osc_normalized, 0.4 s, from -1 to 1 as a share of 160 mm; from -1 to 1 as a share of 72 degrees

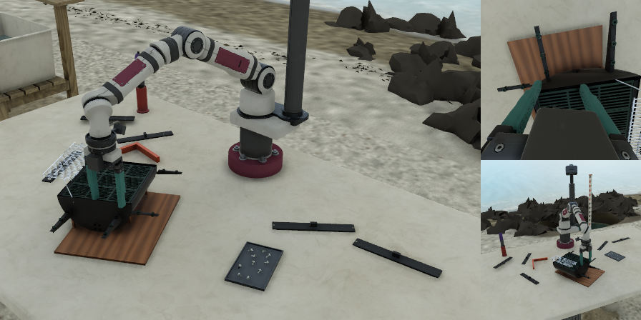R 526 -44 113, 1 0 -100, 26 -97 0, 67. Camera 1178 902 839, -68 -55 -49, -64 77 1

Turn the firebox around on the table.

[-0.103, 0.073, 0.006, 0.001, -0.001, 0.252, -0.60]
